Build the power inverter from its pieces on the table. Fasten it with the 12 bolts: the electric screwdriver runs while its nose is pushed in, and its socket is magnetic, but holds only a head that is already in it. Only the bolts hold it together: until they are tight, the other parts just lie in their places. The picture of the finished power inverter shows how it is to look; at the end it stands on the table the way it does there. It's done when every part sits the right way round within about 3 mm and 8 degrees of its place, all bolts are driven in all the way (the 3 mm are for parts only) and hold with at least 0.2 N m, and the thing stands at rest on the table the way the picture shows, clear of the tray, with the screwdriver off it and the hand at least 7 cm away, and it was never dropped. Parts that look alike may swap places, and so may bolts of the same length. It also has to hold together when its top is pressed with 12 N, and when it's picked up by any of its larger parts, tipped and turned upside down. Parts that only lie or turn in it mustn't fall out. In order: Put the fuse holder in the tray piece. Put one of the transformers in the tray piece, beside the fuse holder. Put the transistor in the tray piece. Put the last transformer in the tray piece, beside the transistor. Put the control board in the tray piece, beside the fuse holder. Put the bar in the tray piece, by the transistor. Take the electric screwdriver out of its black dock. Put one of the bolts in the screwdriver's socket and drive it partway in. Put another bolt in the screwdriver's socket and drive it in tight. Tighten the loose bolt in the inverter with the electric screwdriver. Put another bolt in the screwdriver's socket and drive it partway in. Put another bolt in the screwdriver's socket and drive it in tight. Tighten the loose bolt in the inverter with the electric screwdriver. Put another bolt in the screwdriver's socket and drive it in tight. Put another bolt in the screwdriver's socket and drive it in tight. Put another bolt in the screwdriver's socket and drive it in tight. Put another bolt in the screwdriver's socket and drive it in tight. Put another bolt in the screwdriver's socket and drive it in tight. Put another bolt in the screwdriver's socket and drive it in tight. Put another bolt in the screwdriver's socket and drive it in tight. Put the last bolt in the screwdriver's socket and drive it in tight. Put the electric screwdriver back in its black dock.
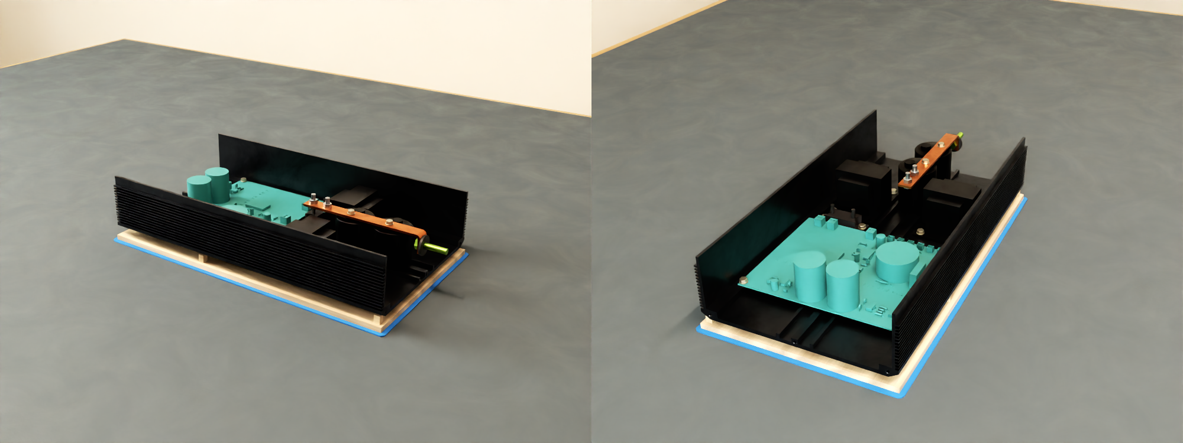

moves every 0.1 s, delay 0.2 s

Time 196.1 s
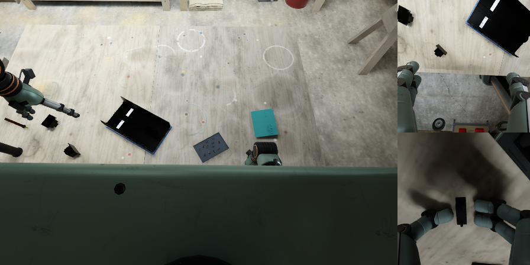C569 R560731301499600500427499432026t500478629i512521631m488521631e561630234 L380646324500600499600500500126t500575645i512426647m488426647e366575247

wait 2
Rt500506500i500495500m500495500
hold
Ri500495500m500495500
Rt500503500i500495500m500495500
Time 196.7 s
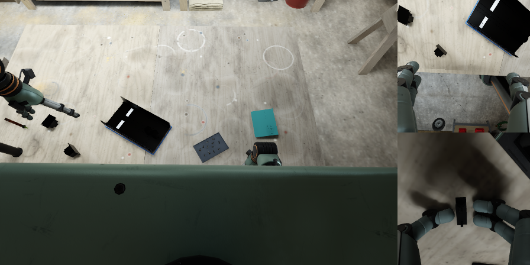C569 R560731301499600500427499432019t500482629i512518631m488518631e560630234 L380646324500600499600500500126t500575645i512426647m488426647e366575247

Ri500495500m500495500
Rt500502500i500495500m500495500
Rt500503500i500495500m500495500
Rt500500499i500499499m500499499
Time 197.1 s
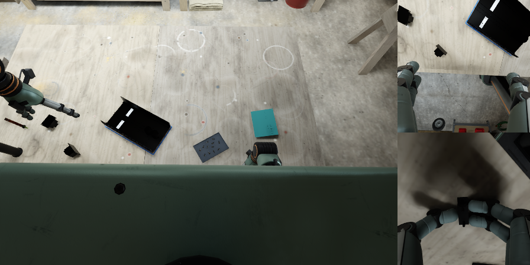C569 R560731301499600500427499432011t500484630i512512631m488512631e560630234 L380646324500600499600500500126t500575645i512426647m488426647e366575247

R501500500t500502498i500498498m500498498
R501500500t500505496i500496497m500496497
R501499500t500506497
Rt500506497i500495498m500495498
hold
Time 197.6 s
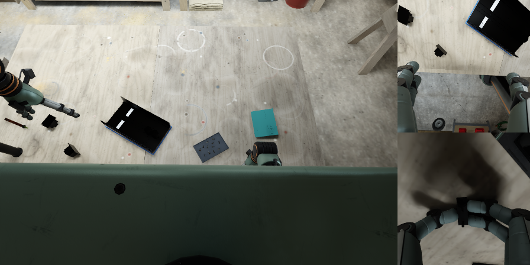C569 R560731301499600500427499432009t500485628i512512630m488512630e560630234 L380646324500600499600500500126t500575645i512426647m488426647e366575247

R501498499
R501497499m500495498
R500496499
R500493499
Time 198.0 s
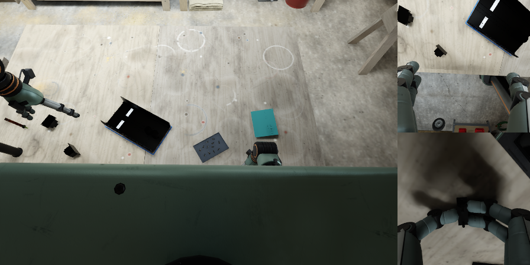C569 R560730301499600501427499432009t500485628i512511630m488511630e561630233 L380646324500600499600500500126t500575645i512426647m488426647e366575247

R500489499
R501485499
R501480499
R501478499
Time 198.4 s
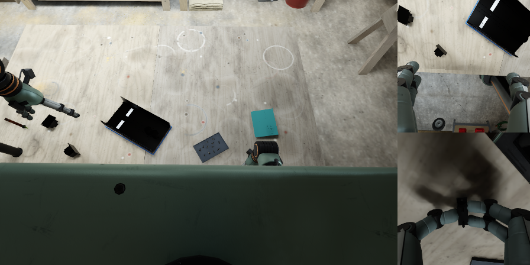C569 R560726301499600501427499432009t500485628i512511630m488511630e560630231 L380646324500600499600500500126t500575645i512426647m488426647e366575247

R501480499
R501485499t500505498
R501492500
hold
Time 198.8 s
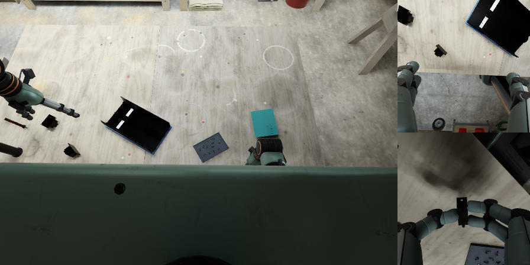C569 R560718301499600501427500432009t500485628i512511630m488511630e560629227 L380646324500600499600500500126t500575645i512426647m488426647e366575247

hold
hold
hold
hold
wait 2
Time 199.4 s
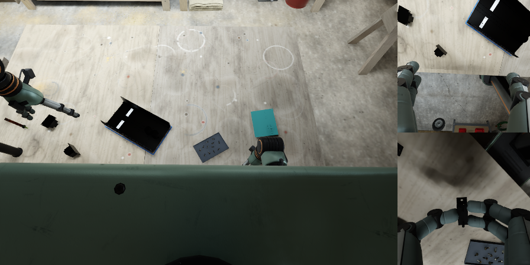C569 R560717301499600500427499432009t500485629i512511630m488511630e560629227 L380646324500600499600500500126t500575645i512426647m488426647e366575247

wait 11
R501499500500501500500 L502499499
R502497505500504500500 L506500502502500500500
R503494512501508500500m500495497 L512501506505500500500
R504489524501515500500 L521505512509499500500
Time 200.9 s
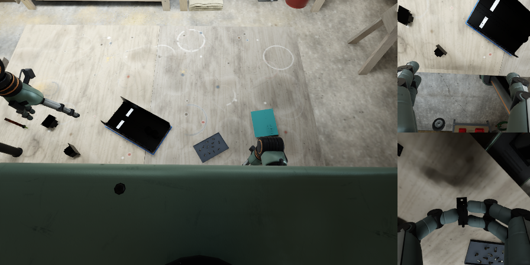C569 R560717301499600500426499433009t500485629i512511630m488511630e560629228 L380646325500600499600500500126t500575645i512426647m488426647e366576247

R505485534500521501500 L528508517513499499500
R506482542500525501500 L534509521516498499500
R506480544500526500500 L538510523517498499500
R505480544500527500500 L539511525518497500500
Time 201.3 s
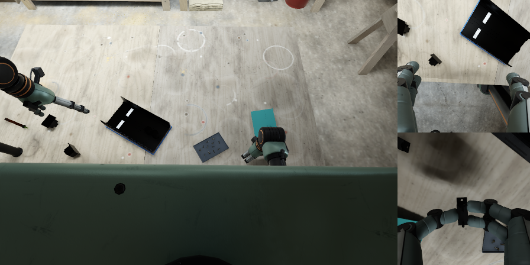C569 R561712313499600501412499453009t500485629i512511630m488511630e562631239 L389649331500599515600499501126t500575645i512426647m488426647e371587245

R505481543500526500500 L538512524517496500500
R507479544500527500500 L540512523517495500500
R508479542500527501500 L539510522517495500500
R508479543501527501500 L539511522517494500500
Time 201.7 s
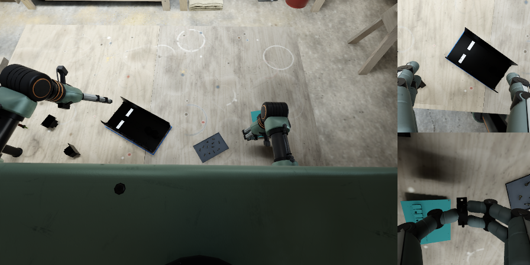C569 R563703333499600502400500492009t500485629i512511630m488511630e563630256 L406655343500592539600498506126t500575645i512426647m488426647e390612243

R507480544501526500500 L537511521516494501500
R505482540500524500500 L533510518513494501500
R503484534500520501500 L527508515511495501500
R502488524501514501500 L518505510508496501500
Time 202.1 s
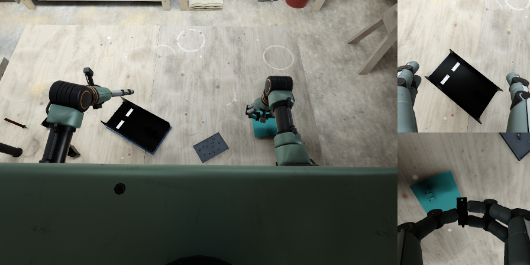C569 R565695353500600503405499531009t500485629i512511630m488511630e564625274 L421659353495580559599496514126t500575645i512426647m488426647e419627240

R501492513501509500500 L510503505504498500500
R500496504 L504501501502499500500
hold
hold
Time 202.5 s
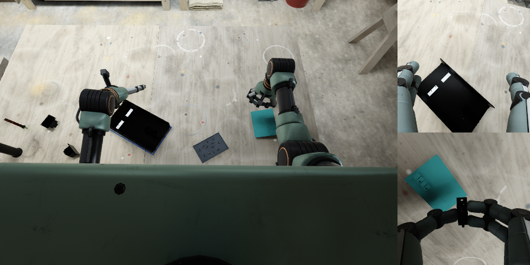C569 R566691362499600503413498549009t500485629i512511630m488511630e564621281 L428661358491575566598495518126t500575645i512426647m488426647e430630239

hold
hold
B500501500
Ri500495497m500495498 B500506500
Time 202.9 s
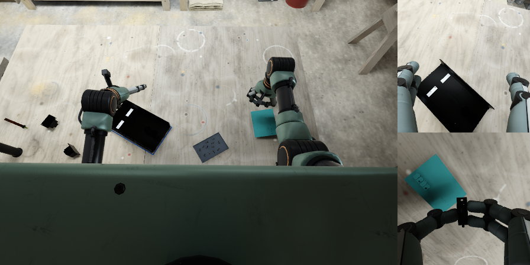C569 R566691362499600503413498549009t500485629i512511630m488511630e565621281 L428662358491574566598495519126t500575645i512426647m488426647e430630240

B499513500
B499521500
B499529500
B499537500
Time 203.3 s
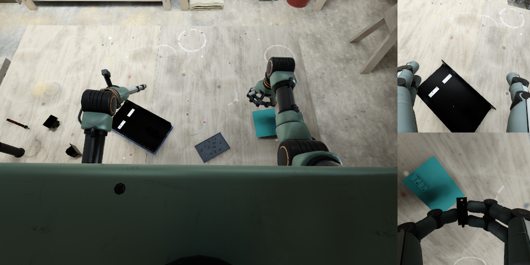C569 R565691362499600503413498549009t500485629i512511630m488511630e563621281 L428661358490574566598496519126t500575645i512426647m488426647e428630240

R498498499 B498544500
Ri500495498 B498548500
B498554500
B497559500
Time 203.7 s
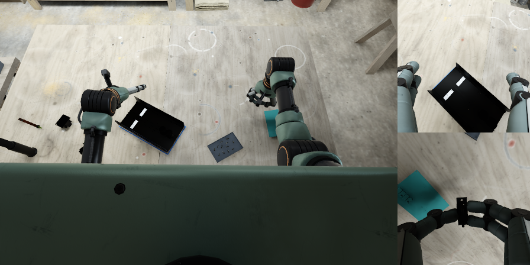C569 R566691362499600503413498549009t500485629i512511630m488511630e564621281 L428662358491574566598496519126t500575645i512426647m488426647e430630239

B497564500
B497566499
B498569499
L499499499 B497571500
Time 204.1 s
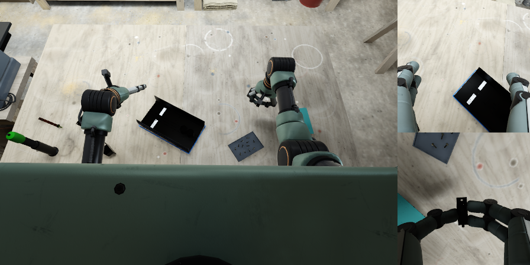C569 R566691362499600503413498549009t500485629i512511630m488511630e564621281 L428661358491574566598495519126t500575645i512426647m488426647e430630240

B497571500
B497572500
B498569500
Rm500495497 B497567500
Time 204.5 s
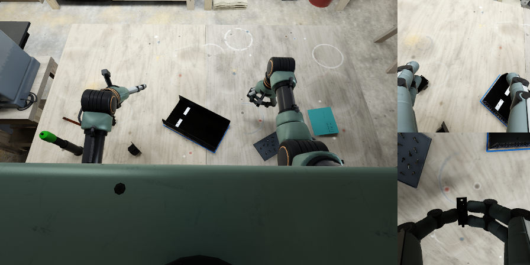C569 R566691362499600503413498549009t500485629i512511630m488511630e565621281 L428661358491574566598495519126t500575645i512426647m488426647e430630240

B497564500
B497562500
B498555500
B498550500
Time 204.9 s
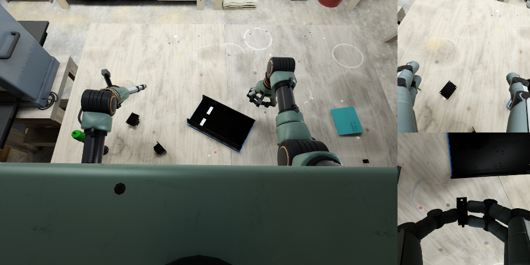C569 R567691362500600503413498549009t500485629i512511630m488511630e565621281 L429662358491574566598495519126t500575645i512426647m488426647e431630240

B498545500
B498538500
B499532500
B499524500
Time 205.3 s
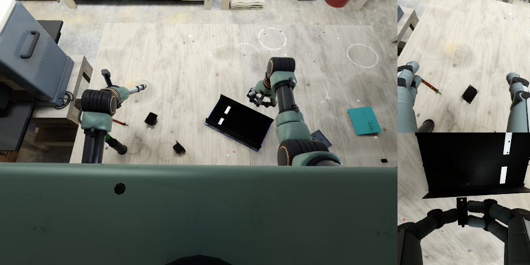C569 R567691362500600503413498549009t500485629i512511630m488511630e566621281 L429662358491574566598495519126t500575645i512426647m488426647e431630240

B499517500
B500509500
hold
hold
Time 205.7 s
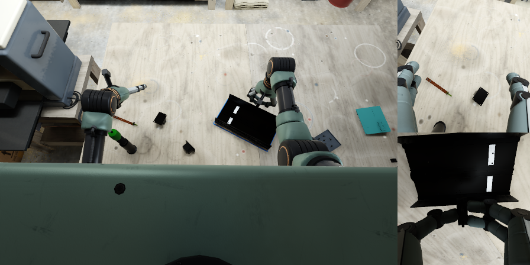C569 R567691362500600503413498549009t500485629i512511630m488511630e566621281 L429662358491574566598495519126t500575645i512426647m488426647e432630240

hold
hold
hold
hold
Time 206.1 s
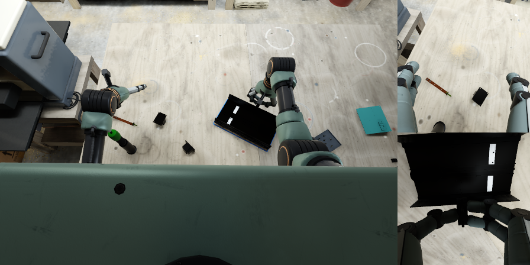C569 R566691362499600503413498549009t500485629i512511630m488511630e564621281 L428661358491574566598495519126t500575645i512426647m488426647e429630240

hold
hold
hold
hold
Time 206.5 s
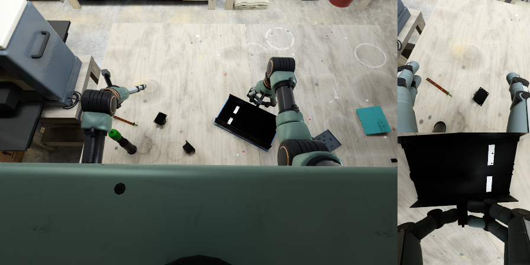C569 R566691362499600503413498549009t500485629i512511630m488511630e565621281 L428662358491574566598495519126t500575645i512426647m488426647e430630240

hold
R500500499 L500500499
R500504499e500505501 L500504499e500505501
R500512499e500513501 L500512499e500514501
R500520499i500495497m500495498e500522501 L500520499e500522501
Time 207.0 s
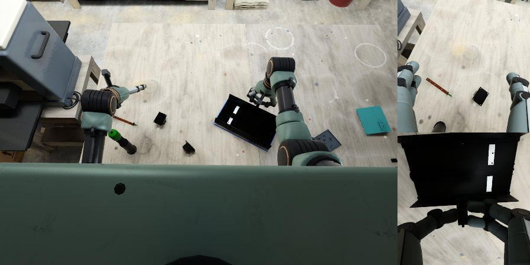C569 R566691362499600503413498549009t500485629i512511630m488511630e565622281 L428662358491574566598495519126t500575645i512426647m488426647e430630240

R500525499e500527501 L500525499e500527501
R500527499e500529501 L500527499e500530501
R500527499e500530501 L500527499e500531501
R500522499e500529501 L500522499e499529502
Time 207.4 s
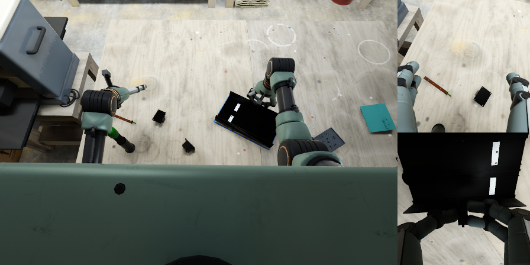C569 R566692362499600503413498549009t500485629i512511630m488511631e565623281 L428663358491574566598495519126t500575645i512426647m488426647e430631239

R500515499e500524501 L500516498e499525502
R500508499 L500507499
hold
Rm500495497 L500499499
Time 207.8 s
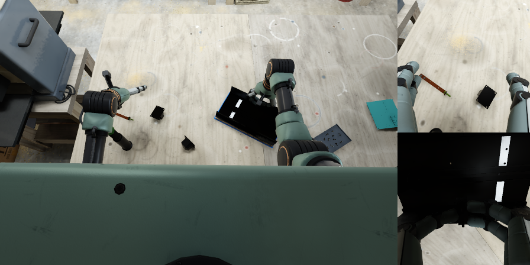C569 R566691362499600503413498549009t500485629i512511630m488511631e565622281 L428662358491574566598495519126t500575645i512426647m488426647e430630240

hold
R500499499
hold
hold
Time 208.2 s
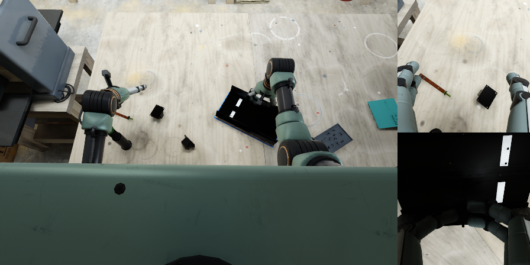C569 R566692362499600503413498549009t500485629i512511630m488511630e565621281 L428662358491574566598495519126t500575645i512426647m488426647e430630240

hold
hold
hold
hold
Ri500495498
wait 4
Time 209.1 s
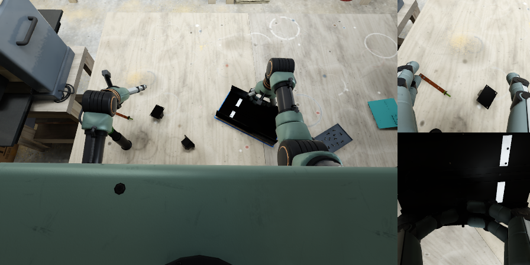C569 R566692362499600503413498549009t500485629i512511630m488511630e565621281 L428662358491574566598495519126t500575645i512426647m488426647e430630240

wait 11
Ri500495497
hold
hold
hold
hold
hold
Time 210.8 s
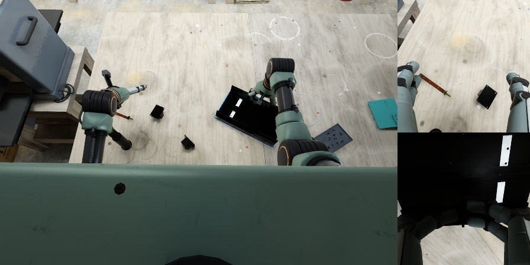C569 R566692362499600503413498549009t500485629i512511630m488511630e565621281 L428662358491574566598495519126t500575645i512426647m488426647e430630240

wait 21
R501501499
R502505500
R503512500500500501500
R504519499
R503523499500500501500e502499507
R501524500
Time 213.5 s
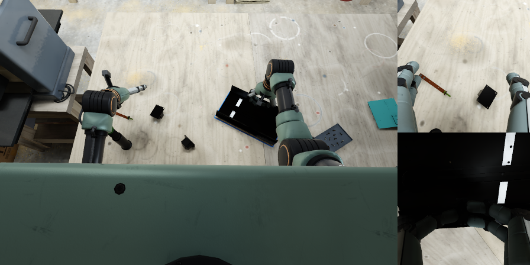C569 R567696362499600503413497549009t500485629i512511630m488511630e566620283 L428662358491574566598495519126t500575645i512426647m488426647e430630240

R500519500
R500514499
R500509498
R500504499
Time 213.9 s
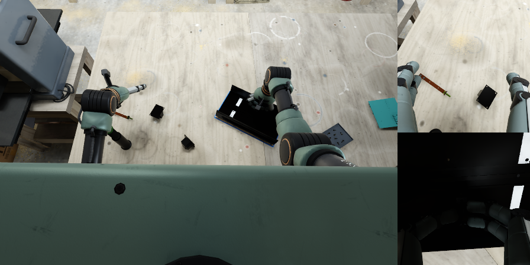C569 R568705362498600502413497549009t500485629i512511630m488511630e566618286 L428661358491574566598495519126t500575645i512426647m488426647e430630240

R500501499
hold
hold
hold
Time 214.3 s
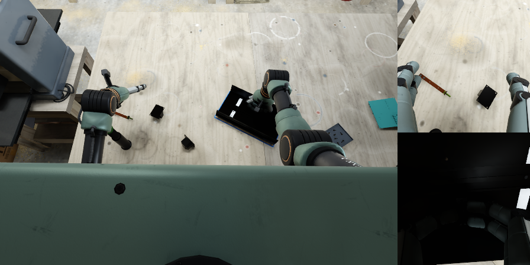C569 R568707362498600503413497549009t500485629i512511630m488511630e565618287 L428661358491574566598495519126t500575645i512426647m488426647e430630240

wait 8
Ri500495498
hold
hold
hold
hold
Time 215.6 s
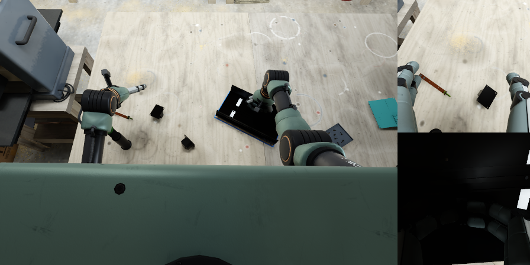C569 R568707362498600503413497549009t500485629i512511630m488511630e566618287 L428662358491574566598495519126t500575645i512426647m488426647e430630240

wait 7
R500498498
Ri500495497
hold
hold
hold
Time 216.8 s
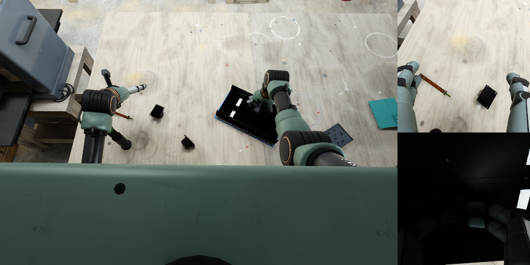C569 R568707362498600503413497549009t500485629i512511630m488511630e566618286 L428662358491574566598495519126t500575645i512426647m488426647e430630240

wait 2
R500500499
R500502500
R500503500
R500503499
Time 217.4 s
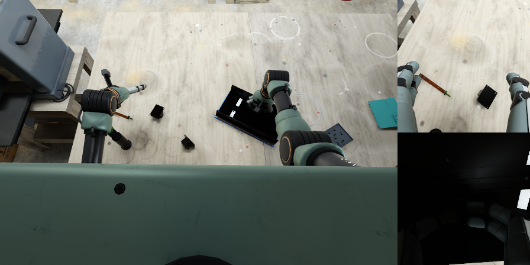C569 R568707362498600503413497549009t500485629i512511630m488511630e566618287 L428662358491574566598495519126t500575645i512426647m488426647e430630240

R500502499
R500498499
hold
hold
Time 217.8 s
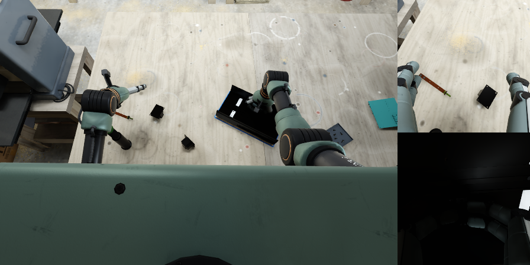C569 R568708362498600503413497549009t500485629i512511630m488511630e566618288 L428662358491574566598495519126t500575645i512426647m488426647e430630240

hold
hold
hold
Rt500504498i500496498m500497498
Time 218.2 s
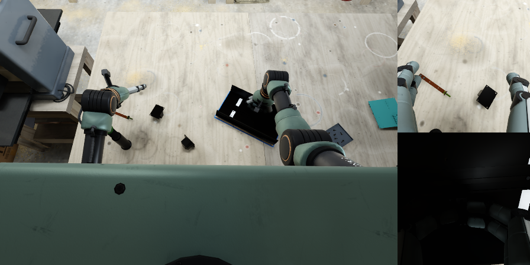C569 R568708362498600503413497549009t500485629i512511630m488511630e565618287 L428661358491574566598495519126t500575645i512426647m488426647e430630240

Rt500501499i500499499m500499499
Rt500499500i500501500m500501500
Rt500498500i500502500m500502500
Rt500497500i500503500m500503500
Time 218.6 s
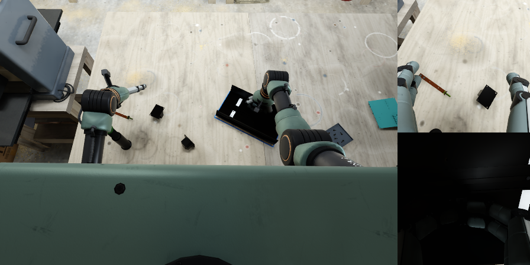C569 R568708362498600503413497549010t500484629i512511630m488512630e565618287 L428662358491574566598495519126t500575645i512426647m488426647e430630240

Rt500496500i500504500m500504500
hold
hold
hold
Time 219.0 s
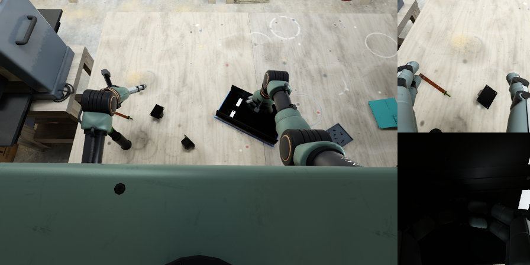C569 R568708362498600503413497549017t500481629i512515630m488515630e565618287 L428662358491574566598495519126t500575645i512426647m488426647e430630240

Ri500501500m500501500
Rt500501500i500501500m500502500
R500495499i500501500
R500488498i500501500m500501500
R501478499
R500469499
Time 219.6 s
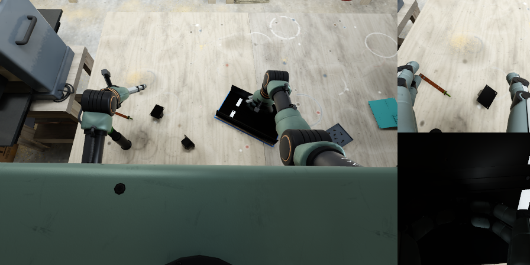C569 R568706362498600503413497549020t500480629i512517630m488518630e566619286 L428662358491574566598495519126t500575645i512426647m488426647e430630240

R499465500
R499467500
R500480499
R500493499
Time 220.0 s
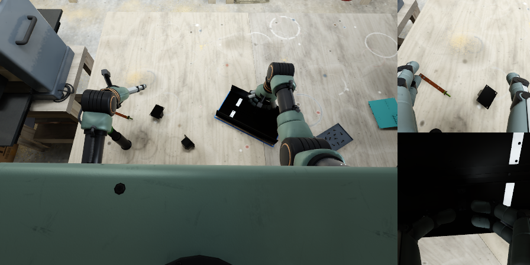C569 R568693362498600503413497549020t500481629i512518630m488518630e566621282 L428661358491574566598495519126t500575645i512426647m488426647e430630240

hold
hold
hold
hold
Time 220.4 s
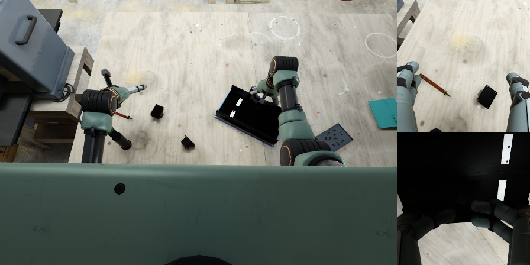C569 R568690362498600503413497549020t500481629i512518630m488518630e566621281 L428662358491574566598495519126t500575645i512426647m488426647e430630240

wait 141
R500498499 L500498498t500497500i500503500m500503500
R500493498 L500491495499503502500t500488500i500512500m500512500
R500485498 L500483490497507506500t500488500i500512500m500512500
R500477498 L501472482493514511500t500490500i500511500m500511500
R500472498 L501464473490522516500t500493500i500511500m500511500
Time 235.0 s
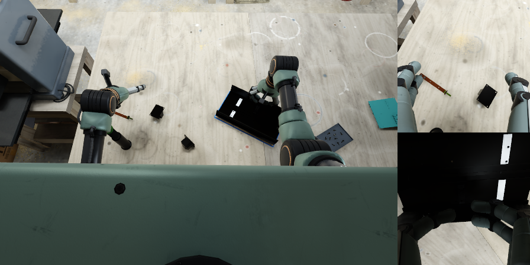C569 R568688362498600503413497549020t500481629i512518630m488518630e566621281 L428659356491575566599498515116t500567646i512434647m488434647e429630239

R500476499 L501464465487529520500t500494500i500511500m500511500
R500485499 L501471461485534522500t500495500i500511500m500511500
R500493499 L501480458485537521500t500494500i500511500m500511500
L500490457485538520500t500493500i500511500m500511500
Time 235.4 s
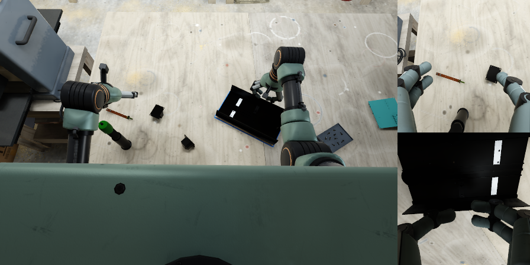C569 R568678362498600503413497549020t500481629i512518630m488518630e567622281 L429645344493583556595523478093t500558646i512448647m488448647e421628238

R500499499 L500498456485539519500t500492500i500511500m500511500
L501505456485540516500t500491500i500505500m500505500
L502515455485541514500t500491500i500505500m500505500
L502523455486541512500t500491500
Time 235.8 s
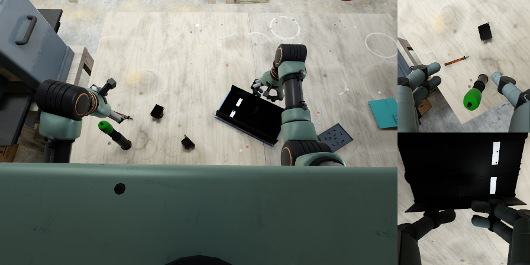C569 R568677362498600503413497549020t500481629i512518630m488518630e567621281 L430642326495592540558535426072t500549646i512460647m488460647e410623232

L503530455486541510500t500496500i500501500m500501500
L503536453486542509500t500494499i500508499m500508499
L502541456487540507500t500484497i500515497m500515497
L502544459489537505500t500477495i500519496m500519496
